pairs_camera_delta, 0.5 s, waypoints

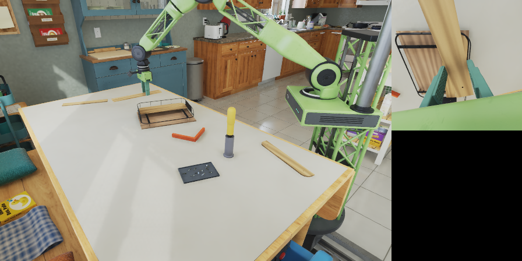R -299 -222 1427, 0 88 48, -54 -40 74, 44. Base. Camera 600, -1 -89 -47

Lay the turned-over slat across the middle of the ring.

position x=+0 y=+0 z=+1 rotation rx=-0.2 ry=+0.0 rz=+0.0 grip=-9 | base forward=-10 left=+9 turn_left=+0.0
